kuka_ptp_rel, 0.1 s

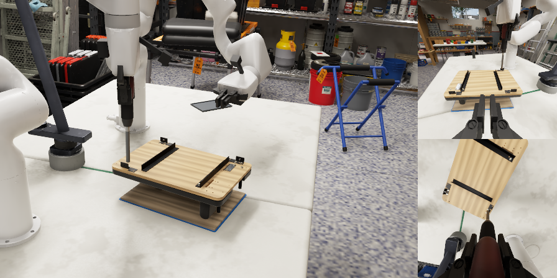R joints -9 -56 37 139 31 89 -1, 250 -120 293, 2 2 -100, 26 -97 -1, 33. L joints -1 14 -11 129 64 98 -148, 419 172 203, -26 -95 -18, -97 26 0, 8. Camera 670 -1010 610, -22 89 -40, 96 26 5

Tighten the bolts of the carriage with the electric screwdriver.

R: PTP_REL {A1 0.10, A2 -0.07, A3 -0.37, A4 -0.55, A5 -0.25, A6 0.65, A7 0.17}
R: GRIP(0.0)
L: GRIP(9.0)
